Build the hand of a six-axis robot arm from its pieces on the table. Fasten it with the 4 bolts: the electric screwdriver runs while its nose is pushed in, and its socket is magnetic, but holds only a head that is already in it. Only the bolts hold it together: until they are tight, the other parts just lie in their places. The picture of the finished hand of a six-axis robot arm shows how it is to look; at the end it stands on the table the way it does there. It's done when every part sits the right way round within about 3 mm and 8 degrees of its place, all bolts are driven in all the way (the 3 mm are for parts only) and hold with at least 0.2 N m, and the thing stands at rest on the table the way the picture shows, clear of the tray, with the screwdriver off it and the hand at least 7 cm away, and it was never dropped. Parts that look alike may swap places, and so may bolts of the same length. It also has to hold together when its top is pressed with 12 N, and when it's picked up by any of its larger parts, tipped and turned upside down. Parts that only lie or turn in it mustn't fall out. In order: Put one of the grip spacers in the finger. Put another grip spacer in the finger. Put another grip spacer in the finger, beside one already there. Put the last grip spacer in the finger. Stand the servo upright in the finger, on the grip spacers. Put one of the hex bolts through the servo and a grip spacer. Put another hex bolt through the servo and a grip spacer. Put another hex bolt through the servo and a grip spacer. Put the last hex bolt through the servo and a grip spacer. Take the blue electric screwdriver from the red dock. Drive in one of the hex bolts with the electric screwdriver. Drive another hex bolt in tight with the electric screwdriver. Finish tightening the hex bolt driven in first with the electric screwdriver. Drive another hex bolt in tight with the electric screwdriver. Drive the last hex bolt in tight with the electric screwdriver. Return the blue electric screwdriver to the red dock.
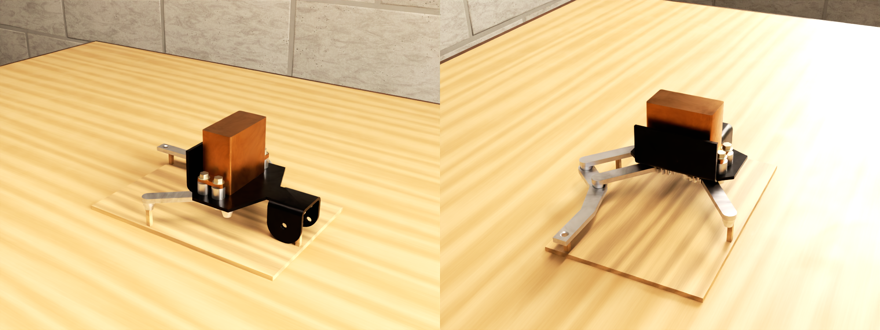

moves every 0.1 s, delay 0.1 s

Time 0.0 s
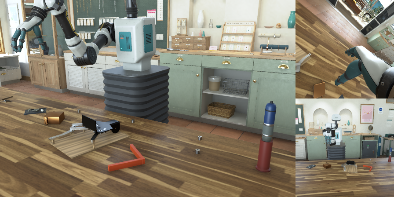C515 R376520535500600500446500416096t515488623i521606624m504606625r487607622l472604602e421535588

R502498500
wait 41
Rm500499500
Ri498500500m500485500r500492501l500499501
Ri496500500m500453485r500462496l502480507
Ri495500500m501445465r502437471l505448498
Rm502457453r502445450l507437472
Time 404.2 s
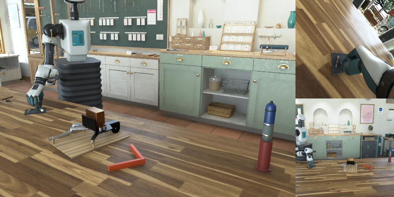C515 R343611609500600500481500402000t515538624i516555625m507543569r490541562l479540556e324586706

hold
hold
hold
hold
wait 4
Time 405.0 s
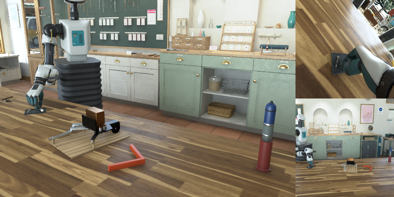C515 R343612608500600500481500402000t515538624i516555625m507543569r490541562l479540556e324586706

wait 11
Ri500499500
hold
R500495501
R500490501i500498500
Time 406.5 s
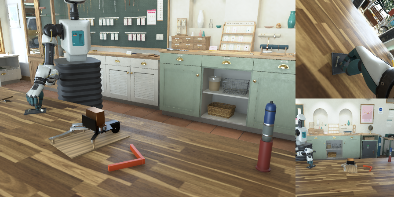C515 R343611609500600500481500402000t515538624i516555625m507543569r490541562l479540556e324586706

R499485500500498500500
R498482500500495500500
R495486500500490500500
R492493501500485500500t500502500
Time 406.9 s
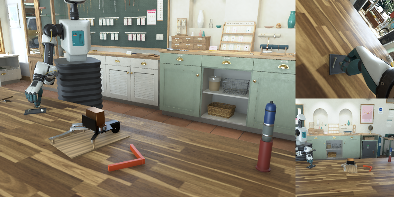C515 R342606608500600500488500401000t515538623i516555625m507543569r490541562l479540556e320585704

R490498502500482500500
R490499502499481500500i500499499
R491498502499481500500t500501500i500498499
R504498501500506500500
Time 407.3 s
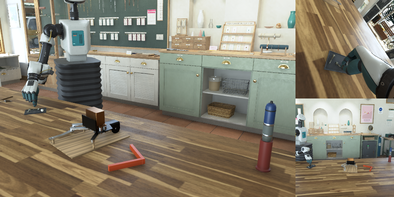C515 R337606608500600500515500401000t515540624i517553624m507543569r490541562l479540556e306583703

Ri500499500
hold
hold
hold
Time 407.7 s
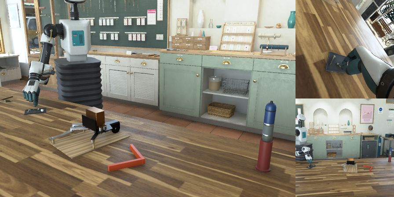C515 R339606608500600500503500400000t515540624i516553625m507543569r490541562l479540556e312584704

hold
hold
hold
hold
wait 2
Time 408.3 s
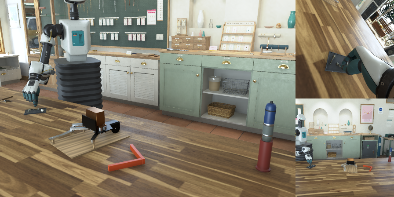C515 R339606608500600500503500400000t515540624i516553625m507543569r490541562l479540556e312584704

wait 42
R500496501
R500487501t500497500i500503500m500500501r500500501l500499501
R498477500t500491501i499509501m500500502r500500502l500500502
R492470499t500488501i499512501m500499503r500500504l500500502
R486469498i499510501m500499503r500500502l500500502
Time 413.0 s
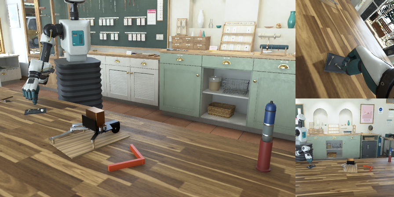C515 R338600608500600500503500400001t515535624i516558625m507543571r490540563l478540557e310582700

R486474498i499506500m500500502r500500502l500499502
R491483499m500501502
R496491501
hold
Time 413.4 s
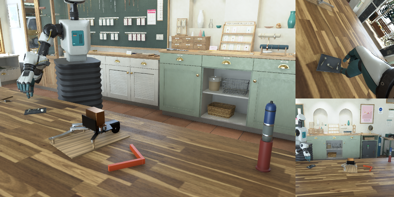C515 R333591607500600500503500400012t515528625i515566626m507543574r490540566l478539559e303579697

R501498501
hold
hold
hold
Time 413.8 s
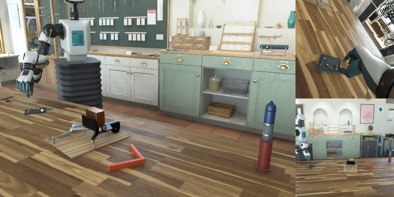C515 R333591607500600500503500400012t515528625i515566626m507544574r490540566l478539559e303579697

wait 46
R502500501500501500500
R508505502500502500500
R514512503500503500500
R520519503500504500500
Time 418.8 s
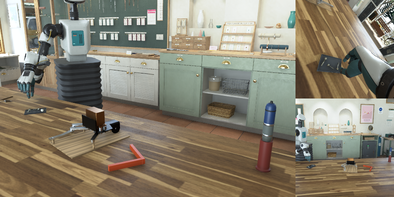C515 R336594608500600500500500400013t515528625i515566626m507544574r490540566l478539559e308581698

R520522502500504500500
R515521501500503500500
R509519501500502500500
R504516502
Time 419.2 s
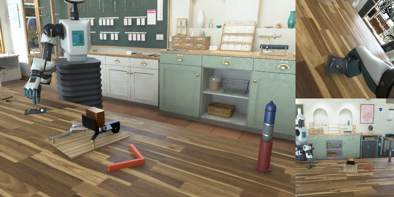C515 R342603608500600501496501400013t515528625i515566626m507544574r490540566l478539559e319585702

R501513502
R500506501
R500501501
hold
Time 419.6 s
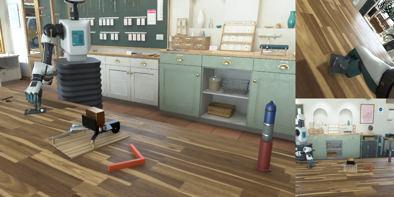C515 R342607608500600501496501400013t515528625i515566626m507544574r490540566l478539559e319585704

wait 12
R501499501
R500502502
R500506503
R500508503
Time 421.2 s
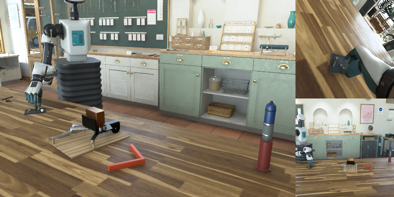C515 R342609608500600501496501400013t515528625i515566626m507544574r490540566l478539559e319585704

R501508502
R501504501499500500500
R501500501
hold
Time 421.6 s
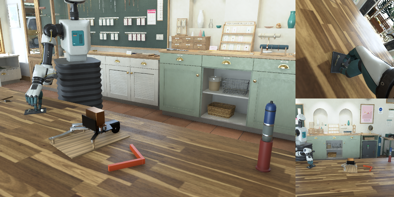C515 R342611608500600500496500400013t515528625i515566626m507544574r490540566l478539559e319586706

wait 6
R500500501
R500501500
R500502500
R501498501
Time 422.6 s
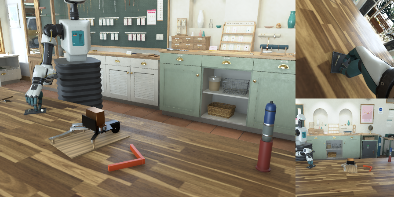C515 R342612608500600500496500400013t515527625i515566625m507544574r490540566l478539559e319586706

hold
hold
hold
hold
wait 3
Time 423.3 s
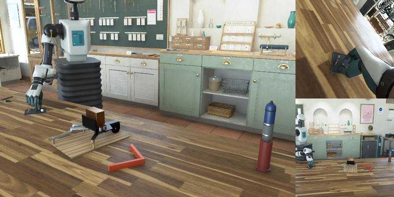C515 R342611608500600500496500400013t515527625i515566625m507544574r490540566l478539559e319586706

hold
Rt500505500i500496500
Rt500506500i501495500
Rt500506500i501495500
Rt500506500i501494500
Rt500505500i500495500
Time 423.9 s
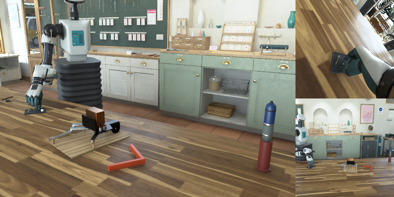C515 R342611608500600500496500400004t515533625i516561626m507544574r490540566l478539559e319586706

Rt500501500i500498500
Rt500504498i500496498m500500499r500500499l501500499
R500499501m500500497r500500498l501500498
Rt500507498i501494498r500500497
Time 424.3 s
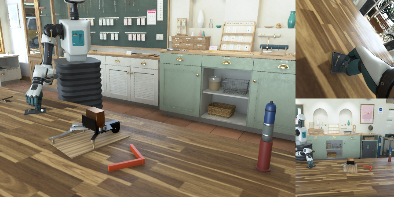C515 R342611608500600500496500400002t515534624i516560625m507544573r490540565l479539558e319586706

Ri501495499m500500497l500501498
Rm500500498r500501498
Rm500500498
Rl500500499
